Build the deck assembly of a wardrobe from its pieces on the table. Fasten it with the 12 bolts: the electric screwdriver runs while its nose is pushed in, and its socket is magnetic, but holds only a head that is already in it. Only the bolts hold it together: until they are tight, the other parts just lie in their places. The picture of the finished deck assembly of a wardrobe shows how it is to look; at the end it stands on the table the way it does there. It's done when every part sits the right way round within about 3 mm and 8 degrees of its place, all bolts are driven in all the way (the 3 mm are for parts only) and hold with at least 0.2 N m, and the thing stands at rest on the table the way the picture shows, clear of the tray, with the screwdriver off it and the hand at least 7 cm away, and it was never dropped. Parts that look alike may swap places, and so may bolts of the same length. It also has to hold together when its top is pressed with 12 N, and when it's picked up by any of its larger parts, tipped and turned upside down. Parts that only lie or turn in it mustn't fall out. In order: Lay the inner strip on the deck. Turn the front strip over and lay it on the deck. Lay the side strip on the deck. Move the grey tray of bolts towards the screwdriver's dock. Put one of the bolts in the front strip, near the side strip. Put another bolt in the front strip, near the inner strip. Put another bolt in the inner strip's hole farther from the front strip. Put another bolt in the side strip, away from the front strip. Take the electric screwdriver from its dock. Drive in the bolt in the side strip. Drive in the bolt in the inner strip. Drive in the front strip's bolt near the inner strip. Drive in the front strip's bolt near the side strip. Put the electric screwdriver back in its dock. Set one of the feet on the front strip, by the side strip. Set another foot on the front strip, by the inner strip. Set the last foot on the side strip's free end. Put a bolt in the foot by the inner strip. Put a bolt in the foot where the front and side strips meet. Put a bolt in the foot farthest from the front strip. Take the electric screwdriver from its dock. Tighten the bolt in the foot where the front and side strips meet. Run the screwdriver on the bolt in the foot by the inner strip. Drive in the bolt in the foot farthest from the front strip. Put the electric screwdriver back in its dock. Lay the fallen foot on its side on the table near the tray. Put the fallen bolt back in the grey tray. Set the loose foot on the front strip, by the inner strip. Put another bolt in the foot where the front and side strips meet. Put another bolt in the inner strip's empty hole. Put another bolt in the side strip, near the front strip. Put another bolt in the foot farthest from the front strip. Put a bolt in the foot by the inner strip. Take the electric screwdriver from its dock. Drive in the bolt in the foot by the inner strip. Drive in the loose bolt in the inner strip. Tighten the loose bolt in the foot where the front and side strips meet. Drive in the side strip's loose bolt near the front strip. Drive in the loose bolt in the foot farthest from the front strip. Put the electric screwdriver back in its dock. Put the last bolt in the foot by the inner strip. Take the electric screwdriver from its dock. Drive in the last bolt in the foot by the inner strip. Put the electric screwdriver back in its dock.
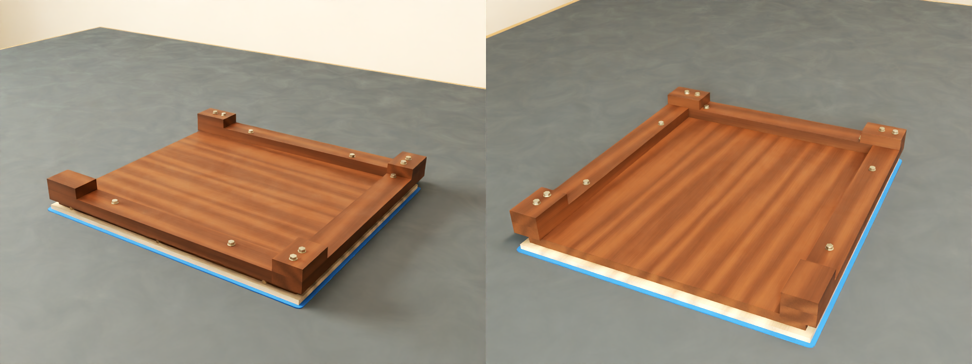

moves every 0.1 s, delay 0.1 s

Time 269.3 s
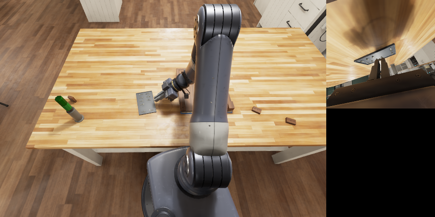C559 R494667367428567485510490401006e535551340

R553494503488500482500
R553496504489502481500
R554497503490503479500
R557498503491504477500
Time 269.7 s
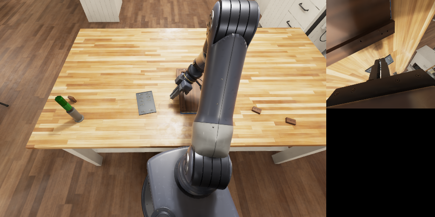C559 R519664369448581472503469405006e543547336

R558500504492505476500
R559502504494506475500
R558503505496507474500
R559502506497508473500
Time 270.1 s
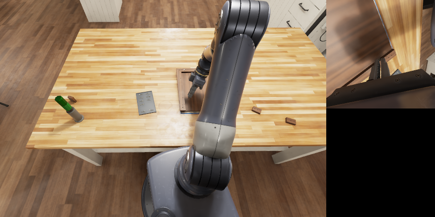C559 R544664371477591466482461410006e547548336

R558500506499509472500
R557499507501509471500
R557498506503509471500
R554499505504510472500
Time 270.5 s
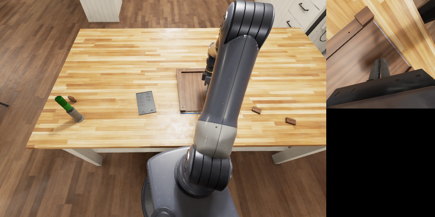C559 R566664373506594465459471414006e549549336

R547499504505509475500
R537499504504507480500
R526503503504505485500
R515507502502502491500
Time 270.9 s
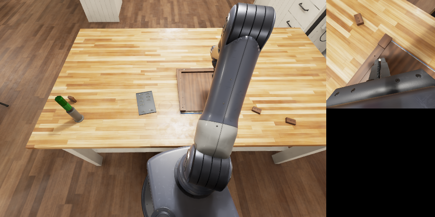C559 R588664376537587468440496420006e551552338

R507506500501500496500
R502504499
hold
hold
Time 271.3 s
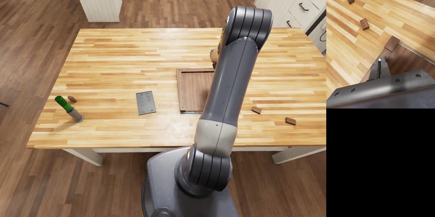C559 R591666376541586469439501421006e552553339

hold
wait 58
R500500500
R500501500
R500502499500501499500
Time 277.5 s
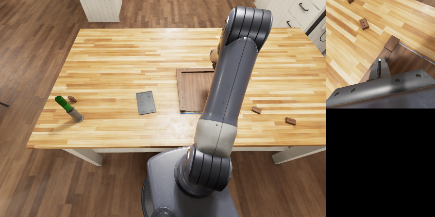C559 R591667376541586469439501421006e552553339

R500502499
R500502499500500500500
R500502499
hold
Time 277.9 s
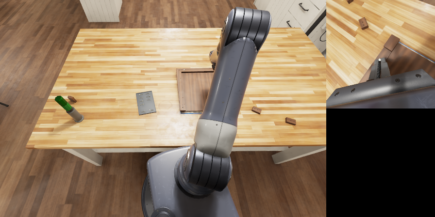C559 R591668376541586469438501421006e552554340

R500501499
hold
hold
R501500500
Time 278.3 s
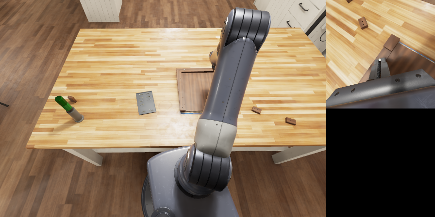C559 R591669376541586469438501421006e552554340

hold
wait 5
R500500499
R500501499
R500501499
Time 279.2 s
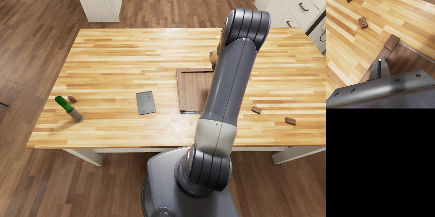C559 R591669376541586469438501421006e552554341

R500502499
hold
R500500499500500500515
R500499499500500500505
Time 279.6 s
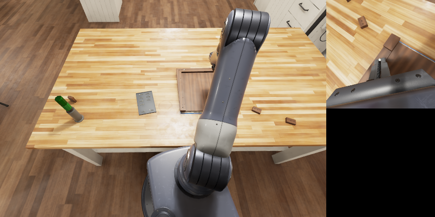C559 R591670376541586469438501421011e552555341

hold
hold
hold
hold
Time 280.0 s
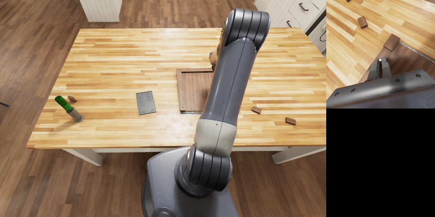C559 R591670376541585469438501421011e552555341

hold
hold
R500500499
hold
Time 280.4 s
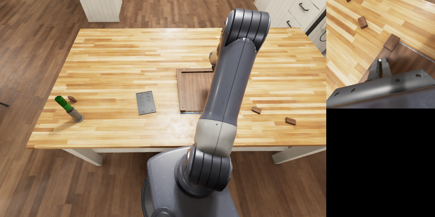C559 R591670376541585469438501421011e552555341

hold
hold
hold
hold
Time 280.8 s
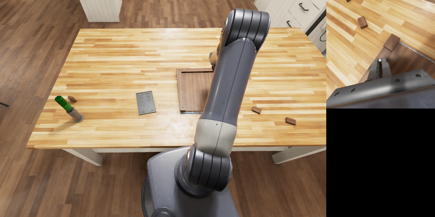C559 R591670376541585469438501421011e552555341

hold
hold
hold
hold
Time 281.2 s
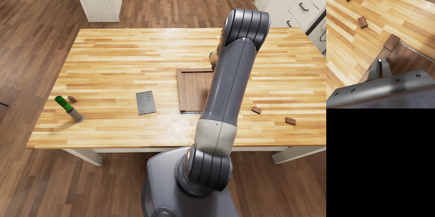C559 R591670376541585469438501421011e552555341

hold
hold
hold
hold
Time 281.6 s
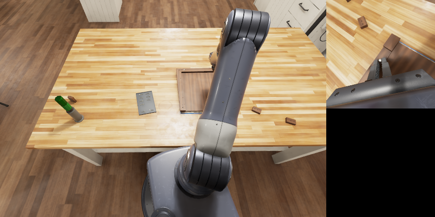C559 R591670376541585469438501421011e552555341

hold
hold
hold
hold
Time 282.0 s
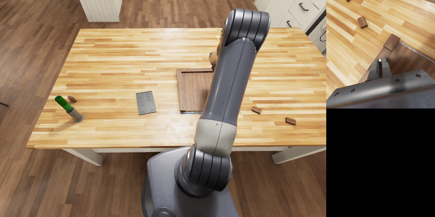C559 R591670376541585469438501421011e552555341

hold
hold
hold
hold
